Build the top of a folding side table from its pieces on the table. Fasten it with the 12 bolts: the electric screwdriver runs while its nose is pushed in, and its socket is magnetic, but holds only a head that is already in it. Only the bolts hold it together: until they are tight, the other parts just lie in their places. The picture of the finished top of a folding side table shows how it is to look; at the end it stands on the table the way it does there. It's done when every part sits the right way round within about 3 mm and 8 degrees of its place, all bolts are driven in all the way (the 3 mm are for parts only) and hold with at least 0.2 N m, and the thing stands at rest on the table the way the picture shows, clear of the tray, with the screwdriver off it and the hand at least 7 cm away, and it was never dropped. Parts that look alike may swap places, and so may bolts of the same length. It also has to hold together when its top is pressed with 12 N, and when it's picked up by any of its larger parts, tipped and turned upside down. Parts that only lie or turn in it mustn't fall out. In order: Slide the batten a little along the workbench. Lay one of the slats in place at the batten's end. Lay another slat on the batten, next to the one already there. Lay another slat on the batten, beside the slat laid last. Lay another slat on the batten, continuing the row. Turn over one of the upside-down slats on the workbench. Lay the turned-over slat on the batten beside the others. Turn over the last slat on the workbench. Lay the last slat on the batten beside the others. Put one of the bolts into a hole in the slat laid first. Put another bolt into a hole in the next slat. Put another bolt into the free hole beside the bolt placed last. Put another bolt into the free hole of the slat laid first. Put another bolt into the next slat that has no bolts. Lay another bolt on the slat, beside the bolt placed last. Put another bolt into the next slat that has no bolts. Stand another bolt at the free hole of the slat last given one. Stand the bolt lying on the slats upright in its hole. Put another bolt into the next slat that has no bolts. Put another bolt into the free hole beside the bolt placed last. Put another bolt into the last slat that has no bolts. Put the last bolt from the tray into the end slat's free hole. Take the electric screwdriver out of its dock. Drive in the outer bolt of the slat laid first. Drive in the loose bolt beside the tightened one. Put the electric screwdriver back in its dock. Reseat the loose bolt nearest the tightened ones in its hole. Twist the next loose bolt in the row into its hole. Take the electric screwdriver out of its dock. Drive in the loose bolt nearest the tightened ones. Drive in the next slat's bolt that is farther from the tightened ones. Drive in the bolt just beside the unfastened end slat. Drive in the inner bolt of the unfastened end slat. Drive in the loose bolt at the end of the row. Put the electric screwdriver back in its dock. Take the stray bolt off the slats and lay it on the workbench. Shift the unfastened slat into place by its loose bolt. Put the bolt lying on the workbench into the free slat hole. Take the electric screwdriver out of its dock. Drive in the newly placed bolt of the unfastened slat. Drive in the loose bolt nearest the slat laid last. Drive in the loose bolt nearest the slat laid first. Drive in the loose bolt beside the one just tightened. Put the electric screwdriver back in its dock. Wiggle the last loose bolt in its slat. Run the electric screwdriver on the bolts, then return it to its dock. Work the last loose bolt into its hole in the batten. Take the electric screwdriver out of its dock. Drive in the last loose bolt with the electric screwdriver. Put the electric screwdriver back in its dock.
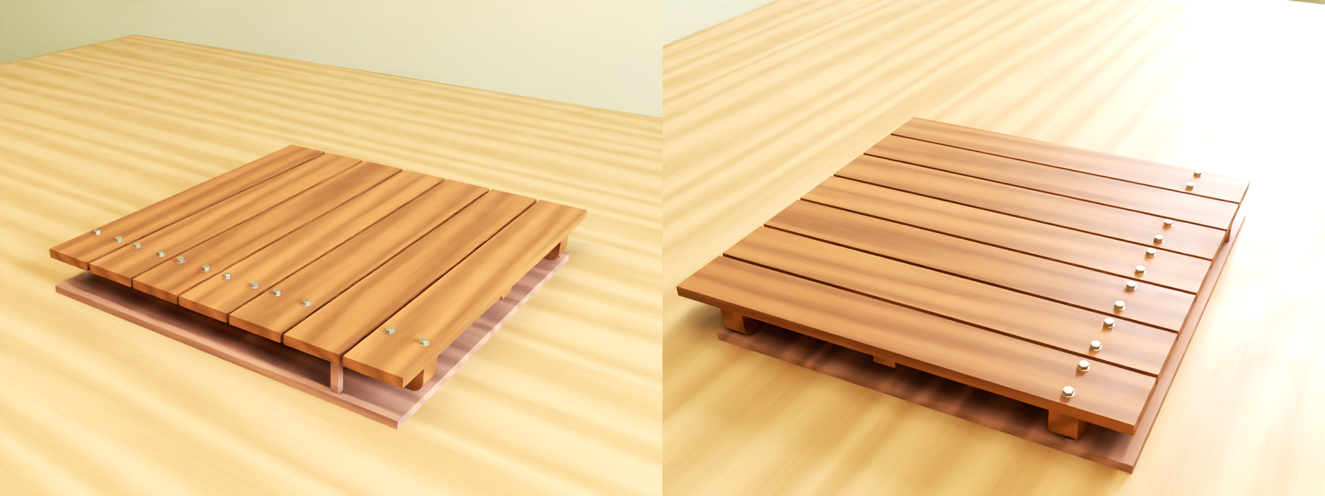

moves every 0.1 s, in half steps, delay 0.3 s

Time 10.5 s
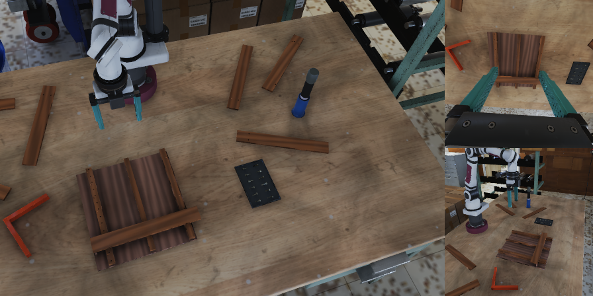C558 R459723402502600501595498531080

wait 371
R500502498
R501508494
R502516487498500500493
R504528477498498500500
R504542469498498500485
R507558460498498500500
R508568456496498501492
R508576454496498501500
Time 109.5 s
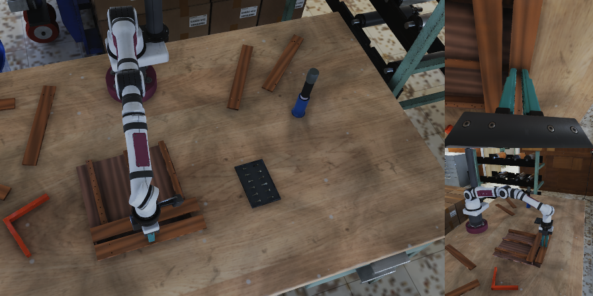C558 R477790355501600498534498406010

R497504505
R497504505
R497504505
R497504507
hold
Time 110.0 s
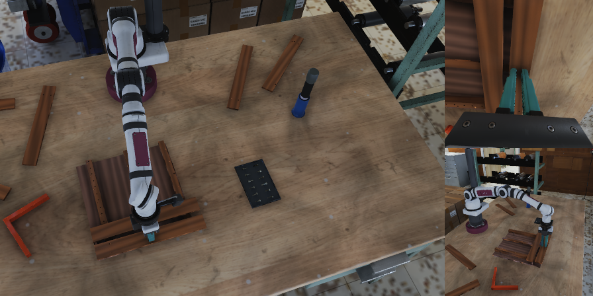C558 R476790355501600498534497406009

R499502504
R497502507502500500500
hold
R498502502
hold
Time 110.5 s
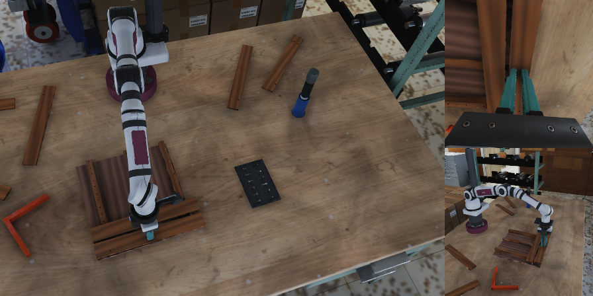C558 R476790356501600498534498406010

R500500502
hold
R498500502
hold
R498502500
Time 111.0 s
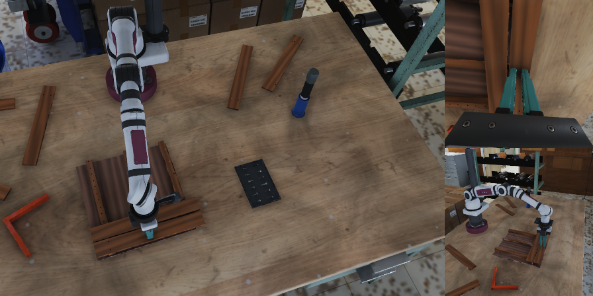C558 R475790357501600498534498406010

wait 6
R500498498
R500494498
R500488498
R500484500
R500486500
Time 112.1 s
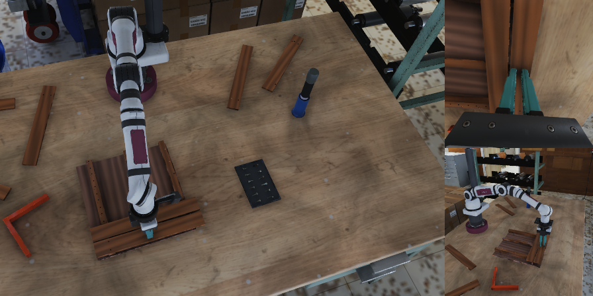C558 R475790357501600498534498406010

R500490500500500500540
hold
hold
hold
hold
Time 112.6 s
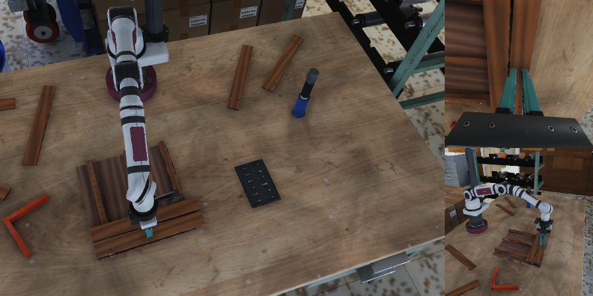C558 R475787357501600498534498406018

hold
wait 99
R502500500500500500491
R506500501
R513502504500500500471
R523502506
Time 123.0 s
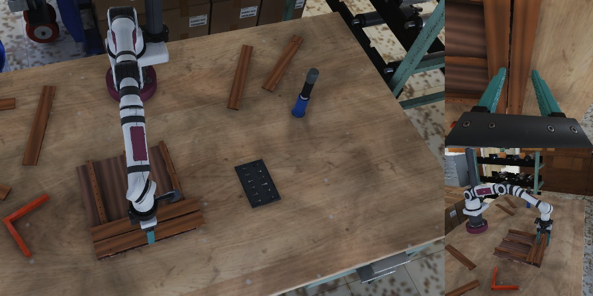C558 R475787357501600498534498406050

R532504508500500500474
R534504508
R534504508
R528504507
R518504507
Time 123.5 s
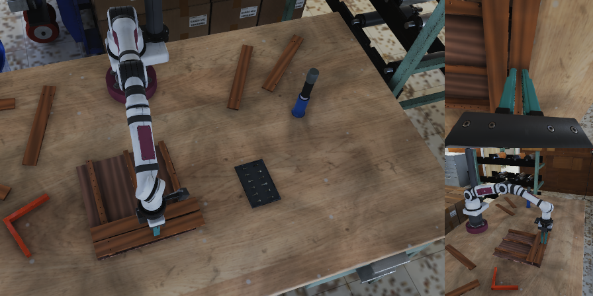C558 R482787359501600498534498406010

R509502504
hold
hold
hold
hold
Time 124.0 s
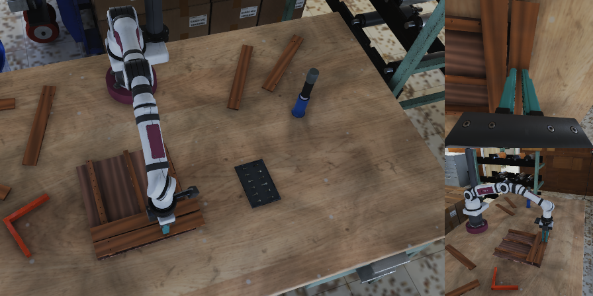C558 R486788360501600498534498406010

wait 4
R500502500
R502506500
R502510500
R500510500
R498508500
R500506500
R500504500
hold
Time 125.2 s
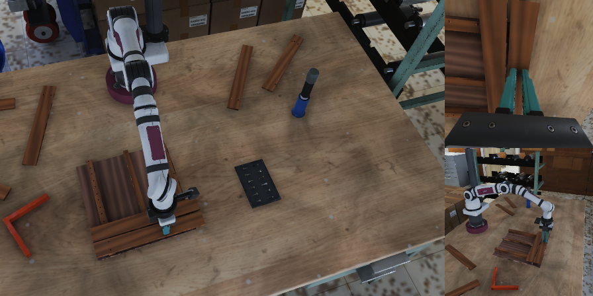C558 R486790360501600498534498406010

R500506500
hold
R500506502
hold
R498506502
hold
R499506504
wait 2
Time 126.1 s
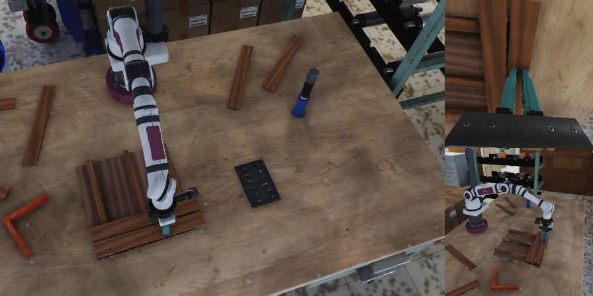C558 R486790360501600498534498406010

hold
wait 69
R499506504
hold
R499506504
hold
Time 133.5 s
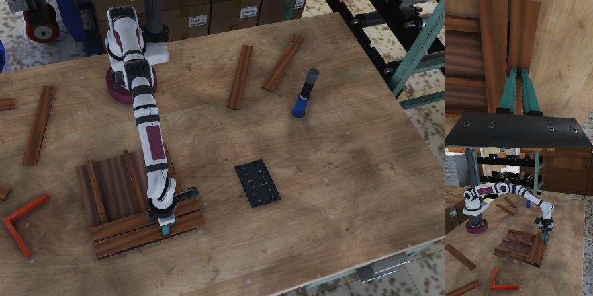C558 R486790360501600498534498406009

R500504502
R500500502
R500494500
R500486500
R500484500
R500488500
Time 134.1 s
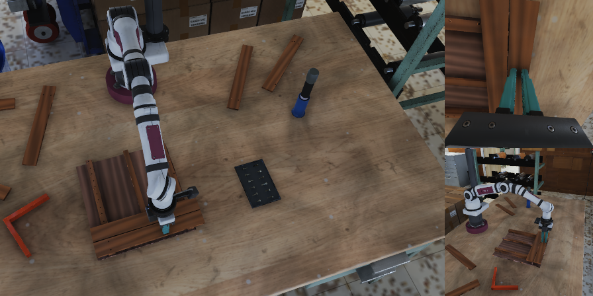C558 R486790361501600498534498406010

R500492500500500500540
hold
hold
hold
hold
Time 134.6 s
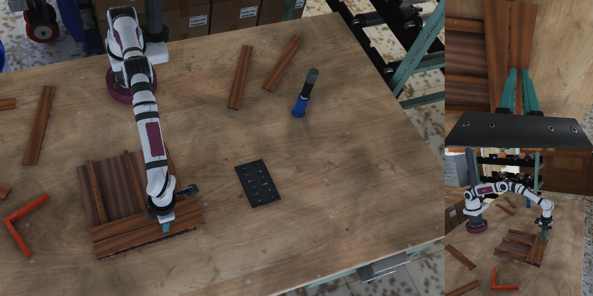C558 R486787361501600498534498406010

hold
hold
hold
hold
hold
